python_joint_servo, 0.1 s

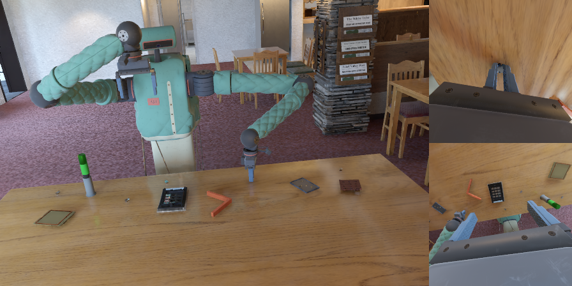R joints 103 23 -69 90 -77 115 -108, 752 -6 529, 0 0 -100, 0 -100 0, 110. L joints 82 79 -103 127 76 -75 -54, 548 426 16, 0 -1 -100, 97 -25 0, 14. Torso joints 606. Base. Camera 2022 223 828, -92 2 -38, 6 100 -8
right.servo_j([1.797, 0.407, -1.212, 1.569, -1.349, 2.007, -1.893])
right.gripper.move(0.110)
left.servo_j([1.438, 1.386, -1.798, 2.223, 1.323, -1.301, -0.947])
left.gripper.move(0.014)
torso.move(0.606)
base.move(0.000, 0.000, 0.000)

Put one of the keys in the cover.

left.servo_j([1.438, 1.385, -1.797, 2.222, 1.327, -1.302, -0.947])
left.gripper.move(0.010)
